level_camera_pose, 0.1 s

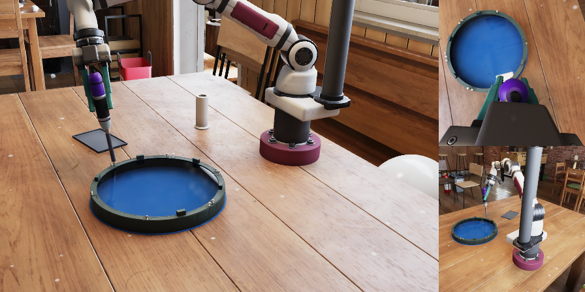R -266 392 1089, 20 90 -39, -98 14 -17, 30. Camera 585, 1 41 91, 100 -3 0
R433598522520590461402514483030

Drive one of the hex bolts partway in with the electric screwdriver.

R433599522520590461403514483000
